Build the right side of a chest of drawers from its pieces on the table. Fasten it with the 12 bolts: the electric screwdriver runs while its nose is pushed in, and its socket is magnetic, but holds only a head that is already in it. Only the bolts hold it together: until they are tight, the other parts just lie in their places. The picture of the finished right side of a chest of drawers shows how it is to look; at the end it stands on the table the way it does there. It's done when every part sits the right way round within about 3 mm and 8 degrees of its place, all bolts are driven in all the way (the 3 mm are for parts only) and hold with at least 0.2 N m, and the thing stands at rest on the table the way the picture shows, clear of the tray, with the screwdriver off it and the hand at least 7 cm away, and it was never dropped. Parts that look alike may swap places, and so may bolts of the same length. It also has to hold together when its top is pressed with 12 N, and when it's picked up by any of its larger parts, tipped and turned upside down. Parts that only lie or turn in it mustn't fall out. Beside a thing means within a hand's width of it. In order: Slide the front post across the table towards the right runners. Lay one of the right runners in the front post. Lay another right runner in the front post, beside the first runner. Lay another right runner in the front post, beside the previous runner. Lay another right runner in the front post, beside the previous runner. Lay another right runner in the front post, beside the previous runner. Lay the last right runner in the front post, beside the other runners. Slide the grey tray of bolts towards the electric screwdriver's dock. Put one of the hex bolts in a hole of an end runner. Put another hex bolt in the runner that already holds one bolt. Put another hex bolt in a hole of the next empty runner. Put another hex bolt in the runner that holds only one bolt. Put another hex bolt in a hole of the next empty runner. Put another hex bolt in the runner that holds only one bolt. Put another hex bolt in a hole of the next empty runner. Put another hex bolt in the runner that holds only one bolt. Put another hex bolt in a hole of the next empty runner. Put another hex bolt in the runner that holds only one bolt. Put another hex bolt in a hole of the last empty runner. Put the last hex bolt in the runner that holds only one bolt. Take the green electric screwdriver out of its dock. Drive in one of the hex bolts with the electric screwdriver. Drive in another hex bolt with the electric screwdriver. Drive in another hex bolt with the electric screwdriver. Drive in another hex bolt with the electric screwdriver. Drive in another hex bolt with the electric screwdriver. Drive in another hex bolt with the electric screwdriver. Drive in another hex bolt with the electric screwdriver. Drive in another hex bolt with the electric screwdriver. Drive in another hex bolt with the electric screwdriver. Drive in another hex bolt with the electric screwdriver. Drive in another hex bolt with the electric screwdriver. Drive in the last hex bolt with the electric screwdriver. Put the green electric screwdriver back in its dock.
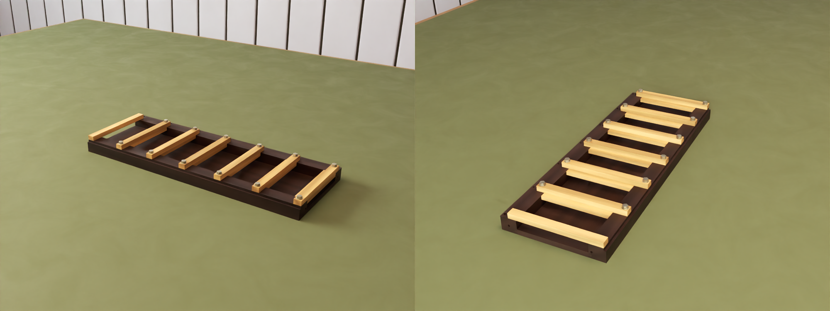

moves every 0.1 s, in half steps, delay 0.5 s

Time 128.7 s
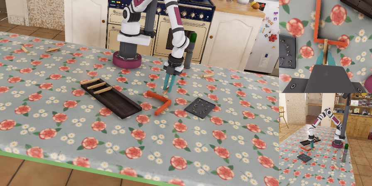C531 R547650513496600507416493554014

R406498482496510502500
R406498485494510501500
R405498486494512501500
R404498488493512503500
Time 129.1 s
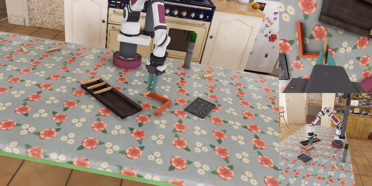C531 R527649508497600505422494562014

R404500488493510503500
R410504490495508504500
R426510491495508504500
R451520493495506504500
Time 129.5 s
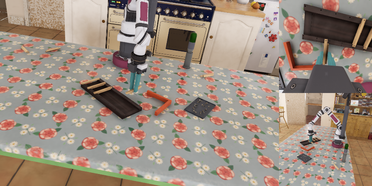C531 R507649505498600502427497568014

R476524496
R491520496
R497514498
hold
